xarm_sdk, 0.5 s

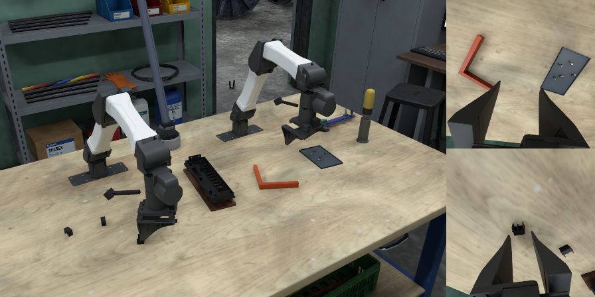R 479 -316 33, 2 -1 -100, -84 55 -2, 40. L 398 297 120, -2 0 -100, 0 100 0, 75. Camera 1456 -687 853, -74 48 -48, 54 84 0
right.set_servo_cartesian([479.2, -316.3, 33.1, -178.6, 0.3, -123.0])
right.set_gripper_position(453)
left.set_servo_cartesian([397.5, 296.7, 119.6, 179.9, -1.2, 179.8])
left.set_gripper_position(850)

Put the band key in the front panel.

right.set_servo_cartesian([481.1, -316.7, 17.9, -179.8, -0.7, -123.0])
